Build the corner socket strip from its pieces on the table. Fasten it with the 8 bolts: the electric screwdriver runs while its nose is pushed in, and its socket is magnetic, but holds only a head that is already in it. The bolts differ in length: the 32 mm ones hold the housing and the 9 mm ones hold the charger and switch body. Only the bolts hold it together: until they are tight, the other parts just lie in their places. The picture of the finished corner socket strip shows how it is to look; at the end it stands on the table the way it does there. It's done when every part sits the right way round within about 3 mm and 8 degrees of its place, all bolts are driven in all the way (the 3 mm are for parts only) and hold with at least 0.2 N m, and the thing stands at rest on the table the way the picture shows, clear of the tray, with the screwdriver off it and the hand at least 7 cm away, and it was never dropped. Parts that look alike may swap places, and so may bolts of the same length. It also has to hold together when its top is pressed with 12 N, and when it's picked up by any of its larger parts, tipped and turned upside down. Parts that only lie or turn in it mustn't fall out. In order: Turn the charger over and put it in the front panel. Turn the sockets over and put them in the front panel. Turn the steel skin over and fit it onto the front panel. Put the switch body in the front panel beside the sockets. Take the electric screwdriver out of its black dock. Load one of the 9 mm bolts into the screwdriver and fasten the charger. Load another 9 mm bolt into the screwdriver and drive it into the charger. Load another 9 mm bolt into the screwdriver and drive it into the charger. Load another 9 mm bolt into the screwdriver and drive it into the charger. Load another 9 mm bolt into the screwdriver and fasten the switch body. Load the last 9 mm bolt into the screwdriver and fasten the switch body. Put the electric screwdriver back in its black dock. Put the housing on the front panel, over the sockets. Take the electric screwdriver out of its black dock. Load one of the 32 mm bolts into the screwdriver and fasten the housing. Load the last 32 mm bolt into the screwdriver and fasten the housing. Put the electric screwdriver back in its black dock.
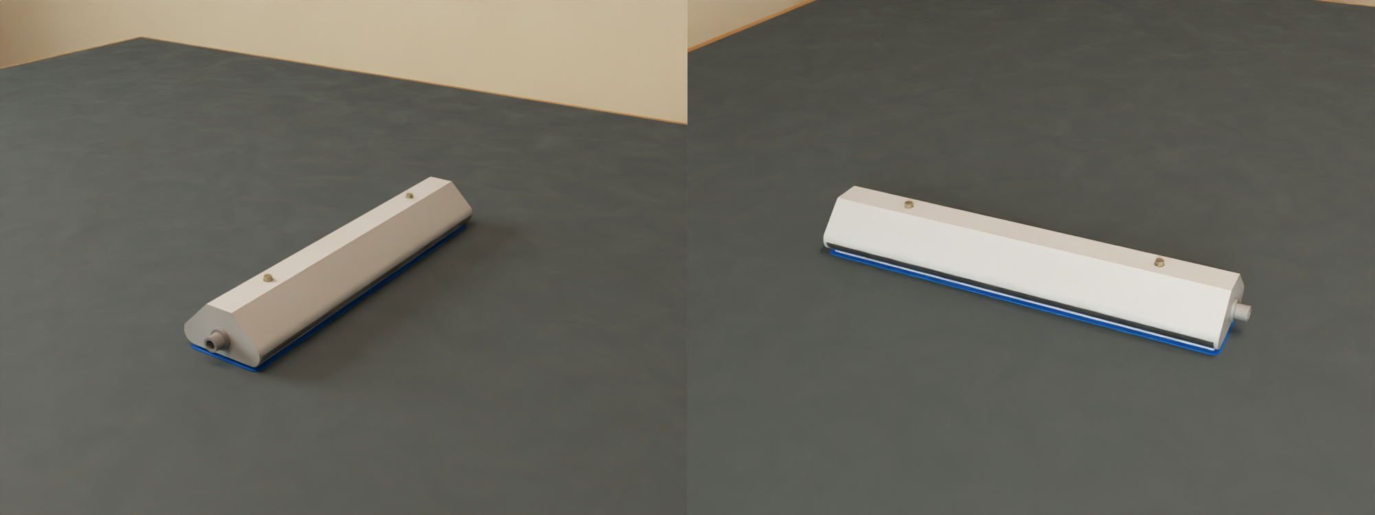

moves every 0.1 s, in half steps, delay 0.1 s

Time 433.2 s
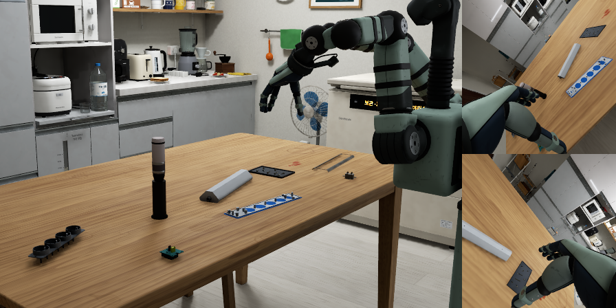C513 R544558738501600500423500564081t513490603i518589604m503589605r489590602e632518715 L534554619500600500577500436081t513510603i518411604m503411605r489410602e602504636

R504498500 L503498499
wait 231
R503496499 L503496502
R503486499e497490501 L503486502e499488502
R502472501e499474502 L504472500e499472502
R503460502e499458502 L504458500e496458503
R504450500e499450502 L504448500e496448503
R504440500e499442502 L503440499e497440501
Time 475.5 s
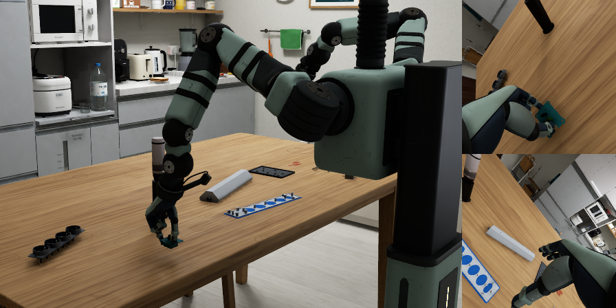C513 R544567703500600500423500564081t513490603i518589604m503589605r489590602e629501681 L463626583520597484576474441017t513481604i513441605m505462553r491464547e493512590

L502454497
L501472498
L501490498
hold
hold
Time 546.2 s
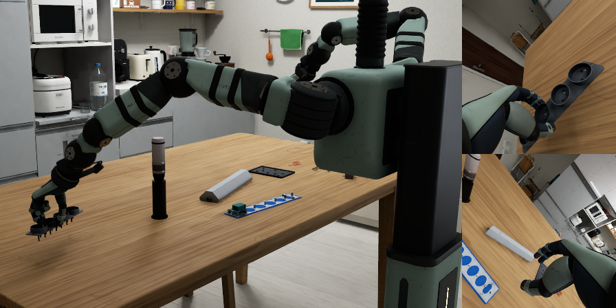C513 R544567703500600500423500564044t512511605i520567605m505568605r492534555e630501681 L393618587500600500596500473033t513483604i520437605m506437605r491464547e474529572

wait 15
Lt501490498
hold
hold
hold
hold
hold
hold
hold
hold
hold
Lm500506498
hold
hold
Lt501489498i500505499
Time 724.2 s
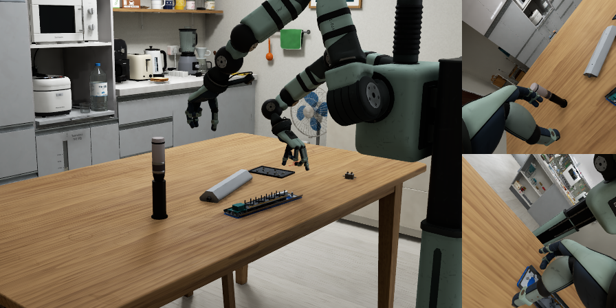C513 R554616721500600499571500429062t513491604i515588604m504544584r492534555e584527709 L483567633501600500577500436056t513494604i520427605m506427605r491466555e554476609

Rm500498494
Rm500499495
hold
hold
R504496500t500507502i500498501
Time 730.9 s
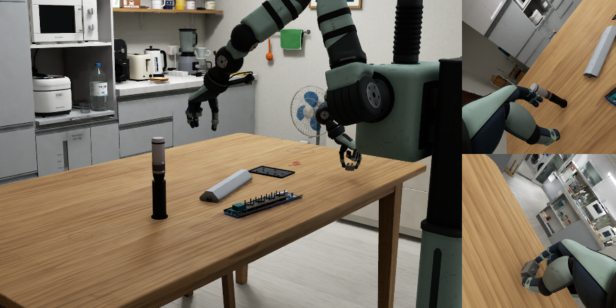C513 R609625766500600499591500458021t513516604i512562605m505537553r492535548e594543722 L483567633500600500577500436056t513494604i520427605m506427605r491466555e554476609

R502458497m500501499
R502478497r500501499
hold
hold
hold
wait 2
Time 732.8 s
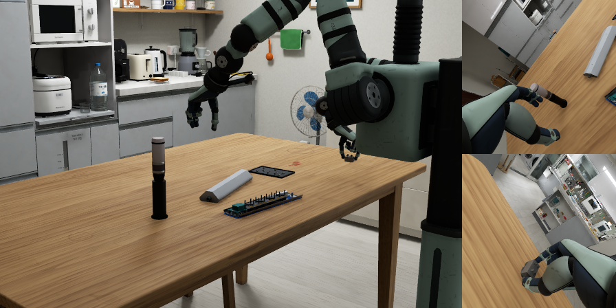C513 R607618764500600500587500450021t513516604i512562605m505538552r492536547e595537722 L483567633500600500577500436056t513494604i520427605m506427605r491466555e554476609

R480498475500536500500
R478498474499538502500
R477498471499538502500
R477498471500538500500
R477498471500538500500
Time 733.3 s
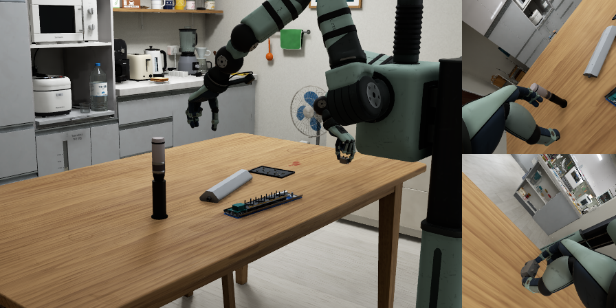C513 R602619759499600499568500427021t513516604i512562605m505538552r492536547e602533727 L483567634500600500577500436056t513494604i520427605m506427605r491466555e554476609

R476500473499540502500
R478500474499538502500
R480498475500538500500
R478498474500538500500
R476498473499538502500
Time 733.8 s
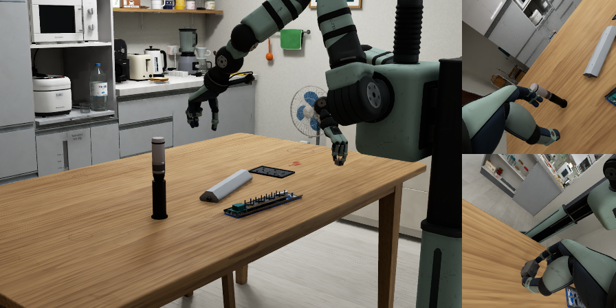C513 R595619752499600499538500408021t513516604i512562605m505538552r492536547e607529729 L483567634500600500577500436056t513494604i520427605m506427605r491466555e554476609

R476498473501538503500
R478498474502538501500
R476498473500538500500
R476500473499540502500
R478500474499540502500
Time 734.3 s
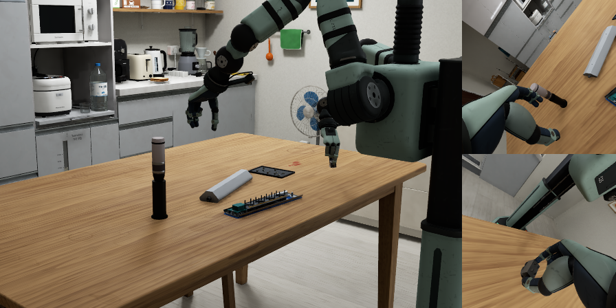C513 R588619745498600500500500400021t513516604i512562605m505538552r492536547e610524729 L483567633500600500577500436056t513494604i520427605m506427605r491466555e554476609

R477500476500538500500
R477498476500538500500
R478498474502538501500
R478498474502538501500
R478498474500538500500e513480498
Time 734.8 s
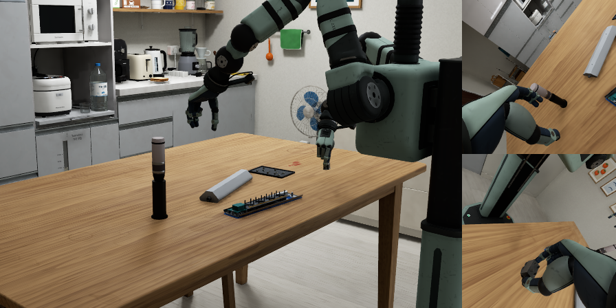C513 R582619739498600501465500406021t513516604i512562605m505538552r492536547e612519729 L483567633500600500577500436056t513494604i520427605m506427605r491466555e554476609

R478498474499538502500
R480498475501538503500
R478498474502538501500
R476498473500538500500
R474498474500538500500
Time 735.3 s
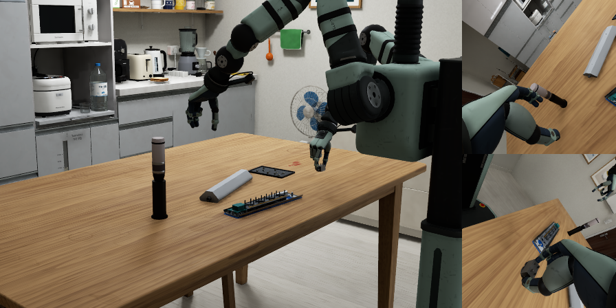C513 R576619733498600502434500425021t513516604i512562605m505538552r492536547e614513727 L483567633500600500577500436056t513494604i520427605m506427605r491466555e554476609

R476500473500538500500
R478500474502538501500
R478500474502540501500
R477500476500540500500
R478498474500538500500
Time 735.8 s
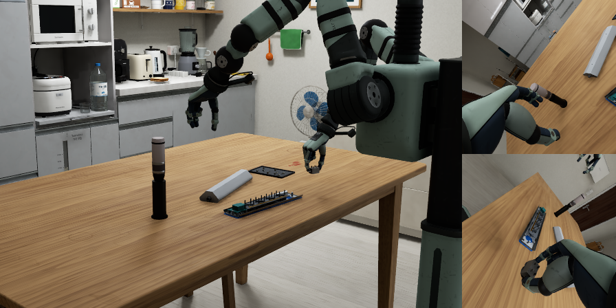C513 R569619726499600502412500453021t513516604i512562605m505538552r492536547e614509725 L483567633500600500577500436056t513494604i520427605m506427605r491466555e554476609

R478498474500538500500
R478498474502538501500
R477500476502538501500
R475500475502538501500
R475502475500538500500
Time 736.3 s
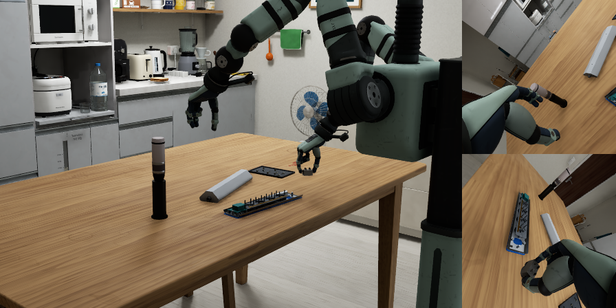C513 R563620720500600503401500486021t513516604i512562605m505538552r492536547e611507722 L483567633500600500577500436056t513494604i520427605m506427605r491466555e554476609

R477504476500538500500
R480506475500538500500
R480506475503538499500
R478504474501538498500
R477504476500538500500
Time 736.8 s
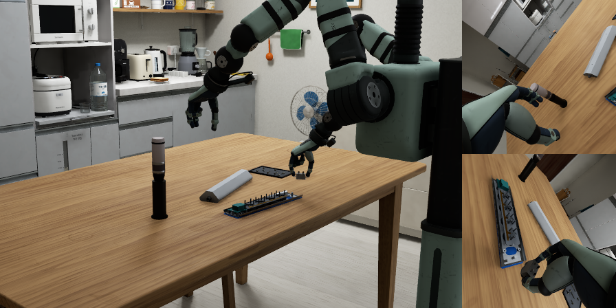C513 R557621714501600503402501521021t513516604i512562605m505538552r492536547e601505714 L483567633500600500577500436056t513494604i520427605m506427605r491466555e554476609

R479508477500540500500
R479512477500540500500
R478514478502540501500
R480514479502538501500
R481512480500536500500
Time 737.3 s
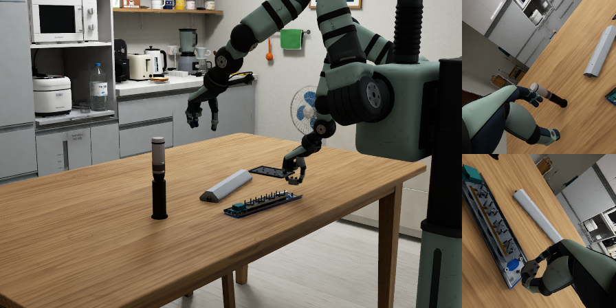C513 R552624709503600502414501551021t513516604i512562605m505538552r492536547e587507700 L483567633501600500577500436056t513494604i520427605m506427605r491466555e554476609

R485512485500532500500e471528474
R491518488500524500500e480532495
R495520493500514500500e486532504
R497512496
hold
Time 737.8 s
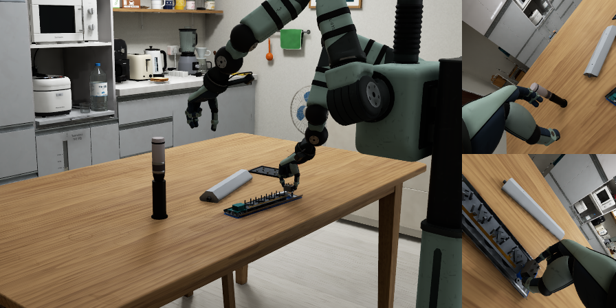C513 R548629705504600502430501571021t513516604i512562605m505538552r492536547e579514694 L483567633501600500577500436056t513494604i520427605m506427605r491466555e554476609

R503498499
hold
hold
hold
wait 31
R504502500506502501500e496512503
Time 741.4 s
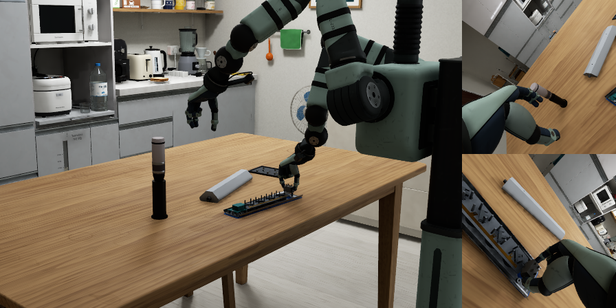C513 R548629705504600502429501571021t513516604i512562605m505538552r492536547e579515694 L483567633501600500577500436056t513494604i520427605m506427605r491466555e554476609

R505506503515502506500e488528498
R503508502518500508500e484538496
R503508502517498507500
R502508501511498504500e488530500
R502508501e498524512
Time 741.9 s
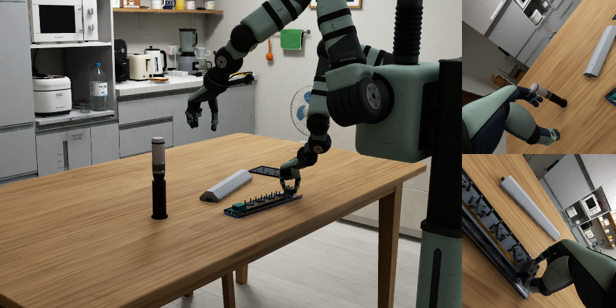C513 R548631706499599514430489570021t513516604i512562605m505538552r492536547e576521693 L483567633501600500577500436056t513494604i520427605m506427605r491466555e554476609

hold
hold
R503498499
hold
hold
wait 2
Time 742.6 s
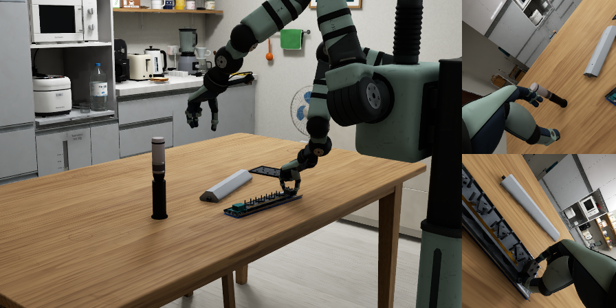C513 R548632706499599515430488570021t513516604i512562605m505538552r492536547e576524694 L483567633501600500577500436056t513494604i520427605m506427605r491466555e554476609

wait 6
Re503506511
R501500498499500502500
R499502497e507510520
R501502498499500502500
R503502499e505510516
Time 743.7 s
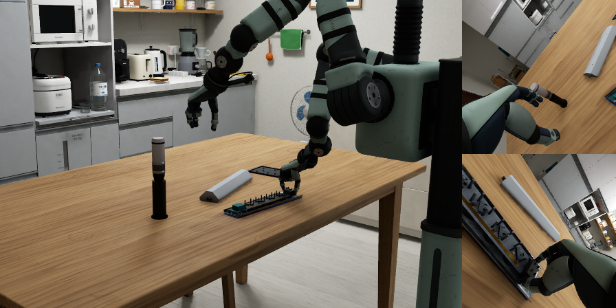C513 R548632706498599514430488570021t512516604i512561605m505538552r492536547e577525697 L483567633501600500577500436056t513494604i520427605m506427605r491466555e554476609

hold
R504500497
R505502496498500499500
R504502497496500495500
R503504499493500492500
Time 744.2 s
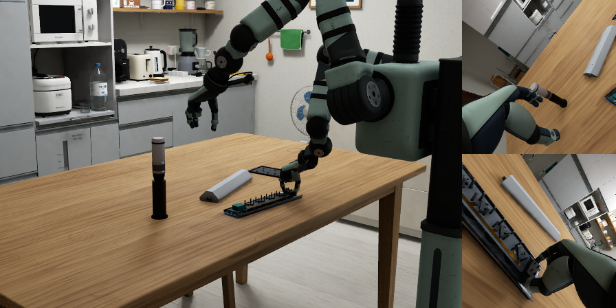C513 R548633705498599514430489570021t512516604i512562605m505538552r492536547e577526699 L483567633501600500577500436056t513494604i520427605m506427605r491466555e554475609

R502504501491500492500
R501504503491500492500
R499502502492500493500
R499502502496500495500
Rt501509498i502489498m500500501r500500501
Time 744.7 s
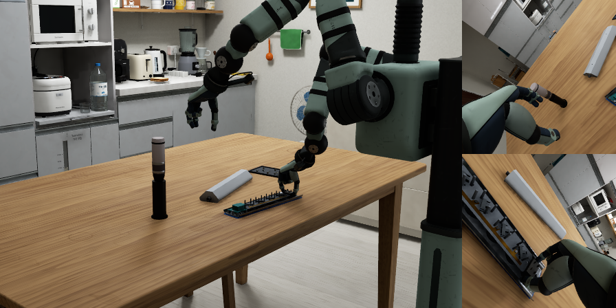C513 R548634706505600507429499571021t513517604i512563605m505538552r492536547e580524702 L483567633501600500577500436056t513494604i520427605m506427605r491466555e554475609

R500500500498500499500t501503500i501497500m500499504r500499504
Rt500498500i500503500m500497507r500498506
Rt500496500i500505500m500499506r500499505
Rt500496500i500506500m500500505r500499505
Rt501495501i500506501m500501503
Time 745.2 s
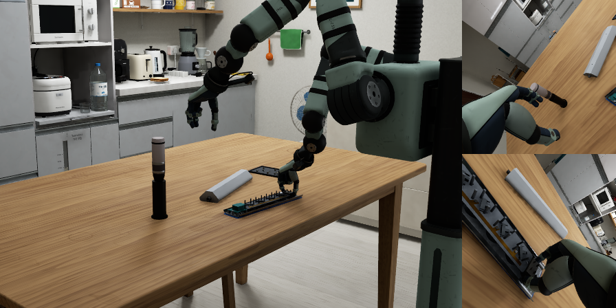C513 R548634706506600506429500571018t512518604i512560605m505536557r492535551e580524703 L483567633501600500577500436056t513494604i520427605m506427605r491466555e554475609

Rt500497500m500500503
Rt500499500i500500501m500500502
R504498500t500501500i500499500
hold
hold
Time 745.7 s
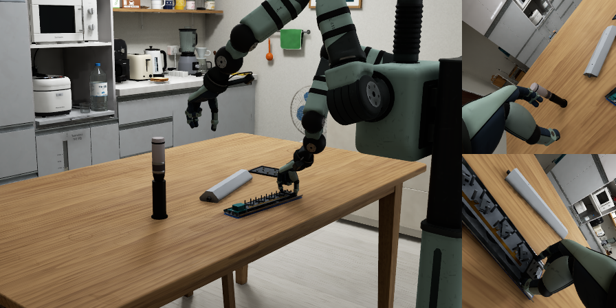C513 R548634706506600506429500571025t512513604i512566606m505536562r492534555e580524703 L483567633501600500577500436056t513494604i520427605m506427605r491466555e554475609

hold
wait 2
R501488498
R503470499
R504450500
R504436500
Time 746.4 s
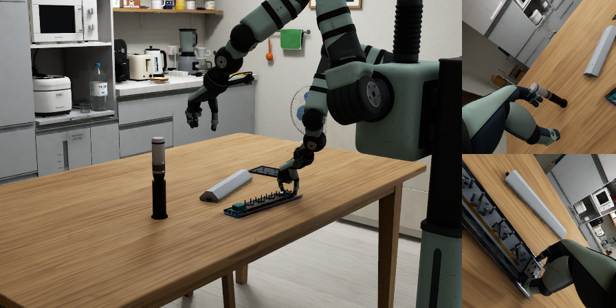C513 R548631706506600506429500571024t512514605i512565606m505536562r492534555e581521703 L483567633501600500577500436056t513494604i520427605m506427605r491466555e554475609

R504432500
R504438497
R502458497
R501482498
hold
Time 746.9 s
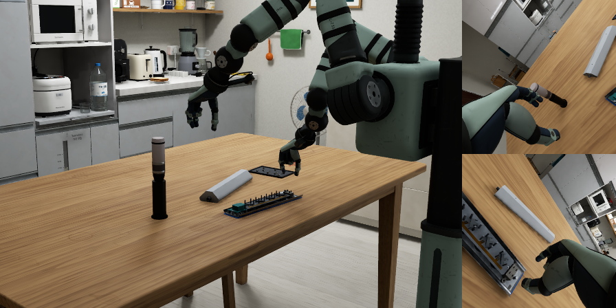C513 R548617706506600506429500571024t512514605i512565606m505536562r492534555e587508702 L483567633501600500577500436056t513494604i520427605m506427605r491466555e554475609

hold
hold
hold
hold
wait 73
B502502500
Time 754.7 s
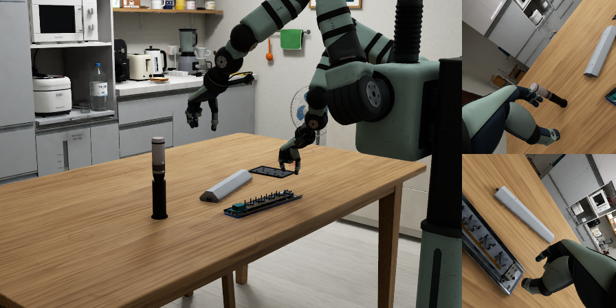C513 R548616706506600506429500571024t512514605i512565606m505536562r492534555e587508702 L483567633501600500577500436056t513494604i520427605m506427605r491466555e554475609

B508508500
B517518500
B526527500
R492502498 B533535500
B539540501
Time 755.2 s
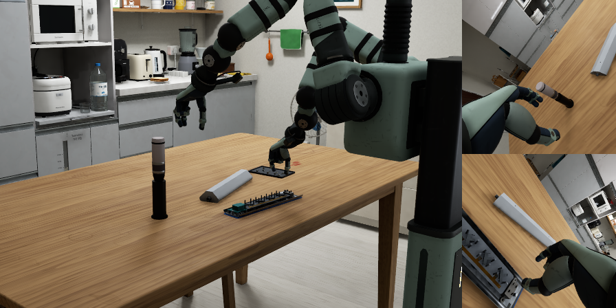C513 R537616705506600505429500571024t512514605i512565606m505536562r492534555e578508701 L472567632500600500577500436056t513494604i520427605m506427605r491466555e544476609

B543545501
B545547500
B545547500
B543545500
B539541501
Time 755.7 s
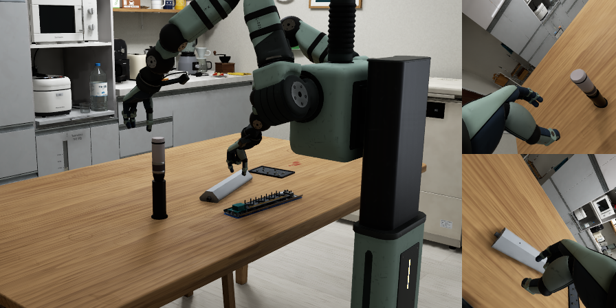C513 R503616701506600506429500571024t512514605i512565606m505536562r492534555e546508698 L438567629501600500577500436056t513494604i520427605m506427605r491466555e512475605

B534535500
B527528500
B519519500
B510510500
hold
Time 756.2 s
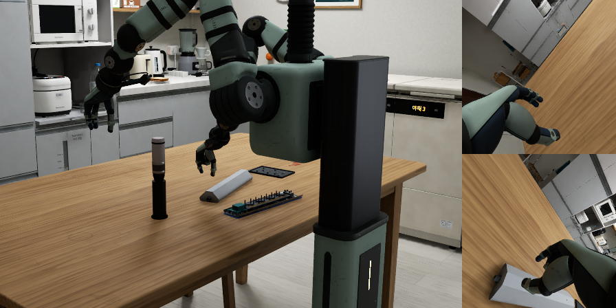C513 R482616699507600506429501570024t512514605i512565606m505536562r492534555e522508696 L417568626501600500577500436056t513494604i520427605m506427605r491466555e489475603

hold
hold
hold
hold
hold
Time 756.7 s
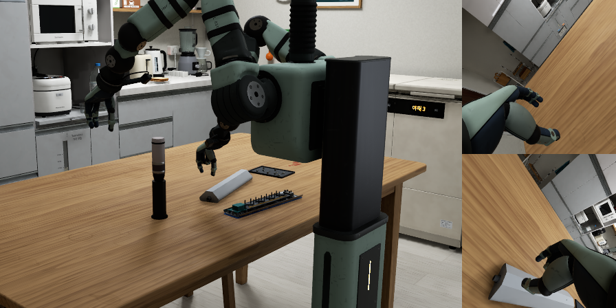C513 R482616699506600506429500570024t512514605i512565606m505536562r492534555e521508696 L417567626500600500577500436056t513494604i520427605m506427605r491466555e488475603

hold
hold
hold
hold
hold
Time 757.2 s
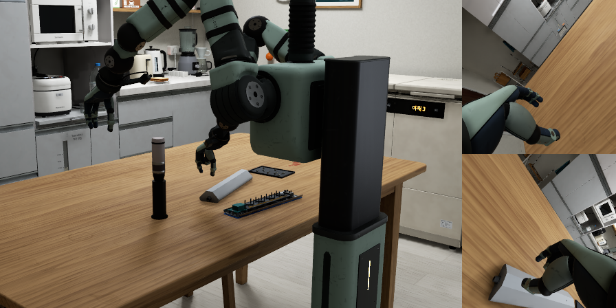C513 R482616699506600506429500570024t512514605i512565606m505536562r492534555e521508696 L417567626500600500577500436056t513494604i520427605m506427605r491466555e487475603

Rt500499500i500501500
Rt500494501i501507501m500501510r500499505
Rt500485501i503515501m499508527r499500521
Rt500479499i504520499m498532539r498522542
Rt500481498i504516498m498550532r498546542
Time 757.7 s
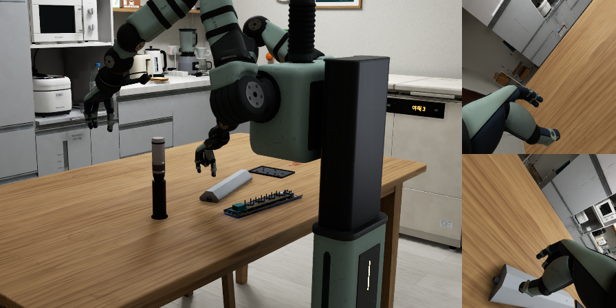C513 R482616699506600506429500570040t512504606i514576607m504539581r491532568e521508696 L417567626501600500577500436056t513494604i520427605m506427605r491466555e487475603

Ri503510498m499539517r499554525
Rm500524502r500533507
Rm500511499r500516498
Rr500507498
hold
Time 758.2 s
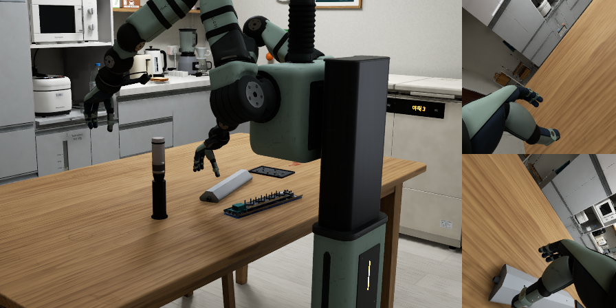C513 R482616699506600506429500570081t512489603i518588605m503588605r490586603e521508696 L417567626501600500577500436056t513494604i520427605m506427605r491466555e487475603

hold
hold
R501490498499500502500
R498476495498500503500
R497470494492500507500
R498474492484498516500
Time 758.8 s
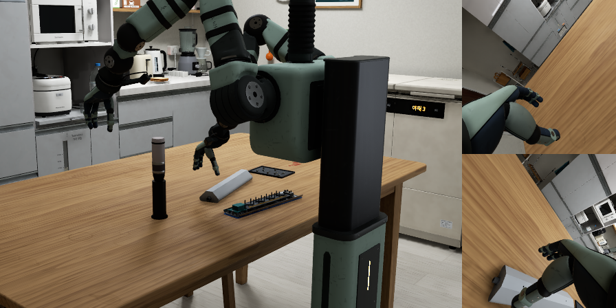C513 R481614699505600505429500570081t512489603i518588605m503590605r490589602e522506696 L417567627501600500577500436056t513494604i520427605m506427605r491466555e487475603

R499480490477498524500
R499484490475498525500
R497486489472498526500
R494486485472498526500
R494488483474498526500
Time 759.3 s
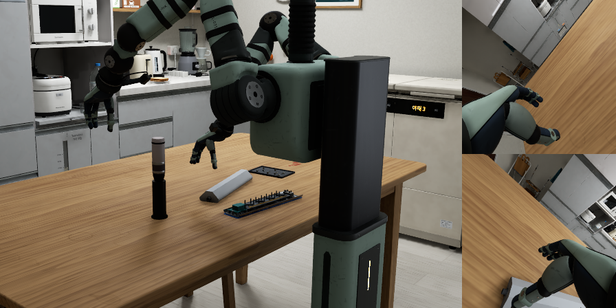C513 R479609695486598485428501569081t512489603i518588605m503590605r490590602e535504708 L417567627501600500577500436056t513494604i520427605m506427605r491466555e487475603

R491488483473498528500
R491488483471498527500
R493490484472498526500
R493492484472498526500
R491492483471498527500
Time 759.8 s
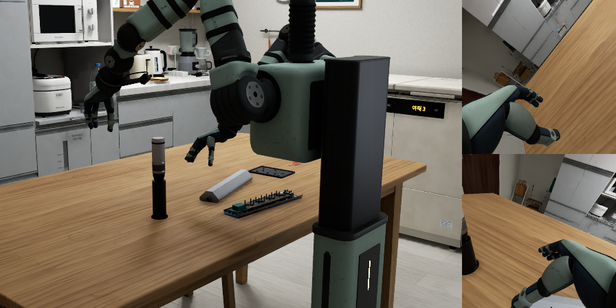C513 R476605690465585461427501568081t512489603i518588605m503590605r490590602e551514722 L417567627501600500577500436056t513494604i520427605m506427605r491466555e487475603

R489492482471498527500
R490490481474498526500
R490490481472498526500
R489492482472498526500
R489494482471498527500
